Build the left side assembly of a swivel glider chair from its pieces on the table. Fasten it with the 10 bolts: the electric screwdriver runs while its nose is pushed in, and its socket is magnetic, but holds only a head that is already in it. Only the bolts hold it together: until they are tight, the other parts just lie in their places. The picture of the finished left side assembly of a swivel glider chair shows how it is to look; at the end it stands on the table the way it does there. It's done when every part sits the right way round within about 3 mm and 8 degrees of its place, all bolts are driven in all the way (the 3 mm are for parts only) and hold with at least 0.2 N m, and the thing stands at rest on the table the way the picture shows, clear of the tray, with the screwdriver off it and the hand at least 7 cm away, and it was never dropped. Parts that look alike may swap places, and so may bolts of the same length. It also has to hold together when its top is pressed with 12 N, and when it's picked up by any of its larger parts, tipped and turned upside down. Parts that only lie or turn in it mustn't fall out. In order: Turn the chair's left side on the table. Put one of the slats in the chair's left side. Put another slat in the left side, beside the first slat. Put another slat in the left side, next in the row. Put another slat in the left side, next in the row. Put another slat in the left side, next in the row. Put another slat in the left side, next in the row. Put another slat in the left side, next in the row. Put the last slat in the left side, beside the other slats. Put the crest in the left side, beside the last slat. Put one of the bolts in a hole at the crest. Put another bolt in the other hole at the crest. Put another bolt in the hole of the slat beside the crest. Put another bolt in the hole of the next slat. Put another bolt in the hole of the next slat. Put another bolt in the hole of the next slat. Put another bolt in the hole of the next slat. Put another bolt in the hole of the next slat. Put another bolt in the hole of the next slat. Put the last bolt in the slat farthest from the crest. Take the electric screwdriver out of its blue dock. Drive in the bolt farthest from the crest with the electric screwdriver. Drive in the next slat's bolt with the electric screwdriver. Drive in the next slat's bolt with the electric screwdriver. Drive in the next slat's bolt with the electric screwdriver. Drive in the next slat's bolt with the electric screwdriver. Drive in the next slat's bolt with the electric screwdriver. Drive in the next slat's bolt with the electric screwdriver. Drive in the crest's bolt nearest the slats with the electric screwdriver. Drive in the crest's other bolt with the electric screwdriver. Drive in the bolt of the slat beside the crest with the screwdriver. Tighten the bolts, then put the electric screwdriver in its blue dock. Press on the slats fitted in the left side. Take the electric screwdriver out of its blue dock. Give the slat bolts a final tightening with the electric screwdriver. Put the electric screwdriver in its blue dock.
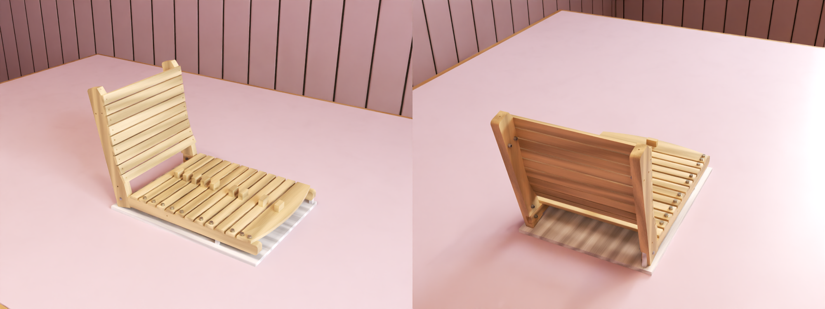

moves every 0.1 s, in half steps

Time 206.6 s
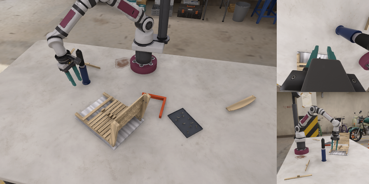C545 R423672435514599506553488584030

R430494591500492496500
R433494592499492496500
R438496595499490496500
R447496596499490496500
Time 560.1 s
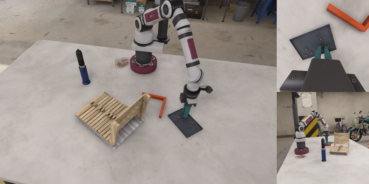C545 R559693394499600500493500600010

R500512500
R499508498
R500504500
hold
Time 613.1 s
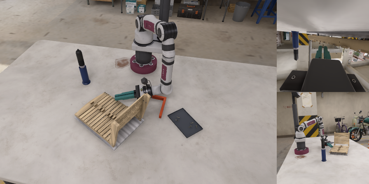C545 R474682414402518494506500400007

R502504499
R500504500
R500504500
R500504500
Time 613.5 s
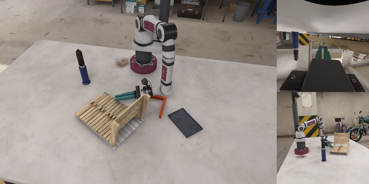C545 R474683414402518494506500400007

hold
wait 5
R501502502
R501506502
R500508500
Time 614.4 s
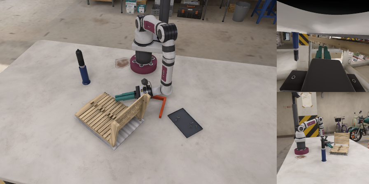C545 R474683414402518494506500400007

R500508500
hold
hold
R502502499
hold
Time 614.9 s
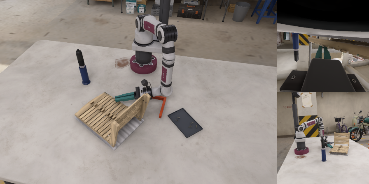C545 R474684414402518494506500400007

hold
hold
R502502499500500500506
hold
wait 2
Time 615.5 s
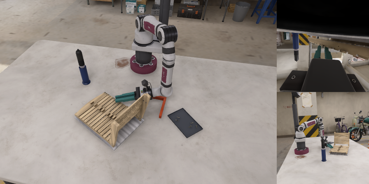C545 R474684414402518494506500400013

hold
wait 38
R500498500
R500492500
R503484501496504500500
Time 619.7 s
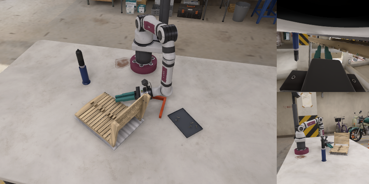C545 R474683414402518495505500400013

R511474502486512497500
R522468500476522494500
R535470497462534491500
R546480497453542488503
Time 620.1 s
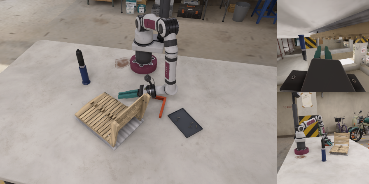C545 R479678414403523508487479403013

R556492496448546488500
R564500493448546488495
R569506491449548485500
R569512491449548485500
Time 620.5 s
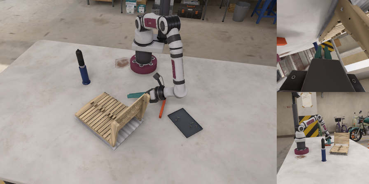C545 R493678413412539528455450426010

R570518486451550485500
R569520484451550485500
R569520480453552484500
R573518478453552484500
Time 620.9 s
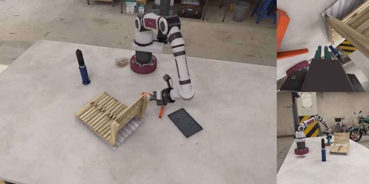C545 R507681409429558539430437467010

R575518478453552484500
R575516478454554486500
R575512473456554487500
R578508470458556486500
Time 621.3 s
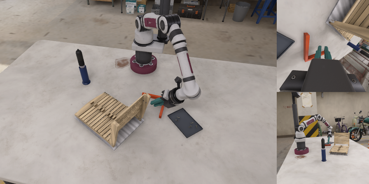C545 R523684404450577540421440515010

R582506468458556486500
R582506468460556485500
R583506464462556485500
R582506462463558487500
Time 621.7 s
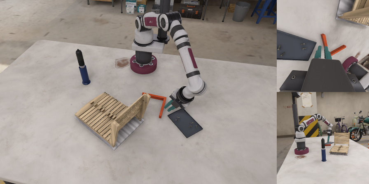C545 R539685397472590532431457559010

R581506460463560487500
R577504462465558488500
R574504459467558487500
R574508459467558487500
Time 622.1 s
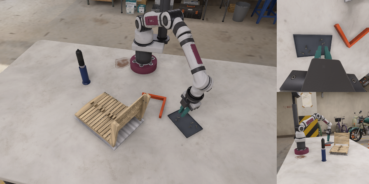C545 R555686389489598517460480589010

R568516461469556486500
R558522467472550487500
R541522478479536491500
R527516487487522494500
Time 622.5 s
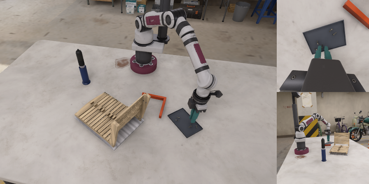C545 R566690384498600503488497599010

R513510495492512497500
hold
hold
hold
hold
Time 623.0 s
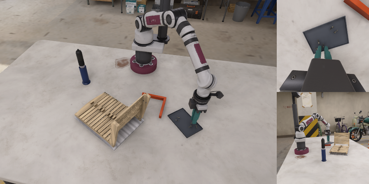C545 R567691383499600500492500600010

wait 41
R502504499
R502508499500498500500
R500514500
R498518501500498500500
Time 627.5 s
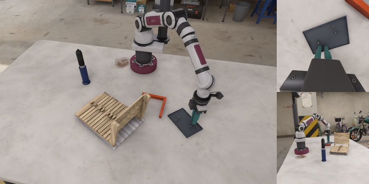C545 R567692383499600500491500600010

R499516503
R501512502
hold
R500504500
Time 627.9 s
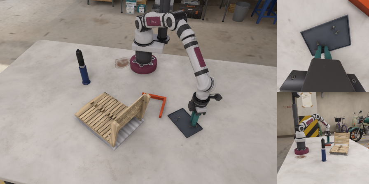C545 R567695384499600500490500600010

hold
R500502500500500500497
hold
hold
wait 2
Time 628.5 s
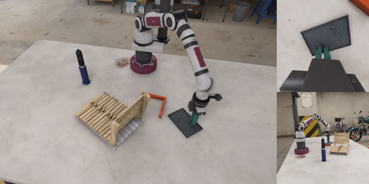C545 R567695383499600500490500600007

R500502500500500500497
hold
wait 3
R498500501
R497496503
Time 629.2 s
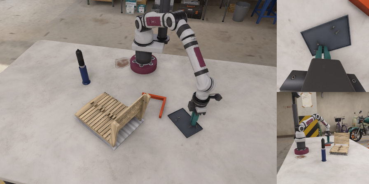C545 R567695384499600500490500600006

R493492505
R488494507
R486500508
R492506507
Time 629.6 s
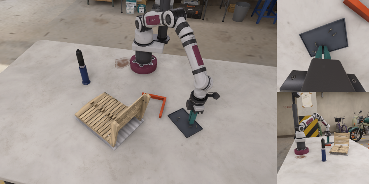C545 R565694385500600500490500600006

R497506503
hold
R500502500500500500505
hold
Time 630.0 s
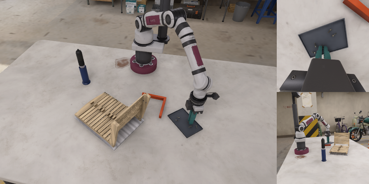C545 R565695385500600500490500600009

hold
hold
hold
R504500499
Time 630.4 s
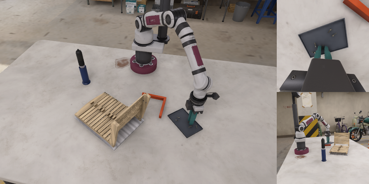C545 R565695385500600500490500600011

R506498500
R508498499
R506496500
hold
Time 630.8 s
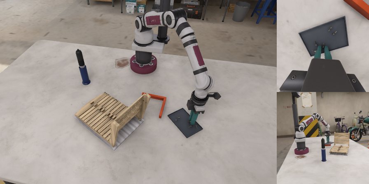C545 R566694385499600500490500600011

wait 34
R500502500
R500504500500502500500
R501504502500504500500
hold
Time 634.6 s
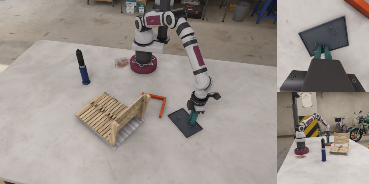C545 R566695385499600500491500600011

R498502501
R498502501500500500497
hold
R500502500500500500497
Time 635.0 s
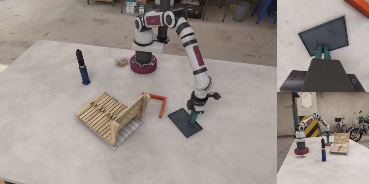C545 R566695385500600500492500600007

hold
hold
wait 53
R498496501503500501500
R497488503503498501500
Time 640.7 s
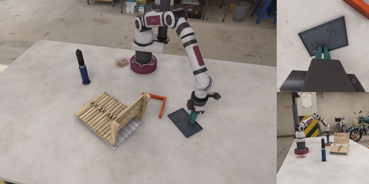C545 R566695385499600501492499600006

R490474506507488502500
R477462513512476504500
R462460519520462507500
R449466524526452511500
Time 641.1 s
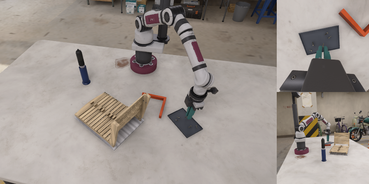C545 R560687388495599510473489596006

R440476527530444512500
R432482530532442511500
R426486531535442512500
R424486531535442512500
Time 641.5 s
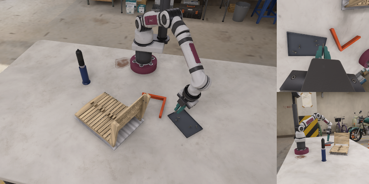C545 R546683394480594527440467573006

R424486531535442514500
R426488531537442513500
R425490529537442513500
R425490527539442513500
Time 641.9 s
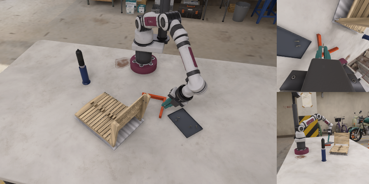C545 R531681400460584537421448533006

R425488527542442514500
R426488524543444516500
R427488522544444515500
R429486521544444515500
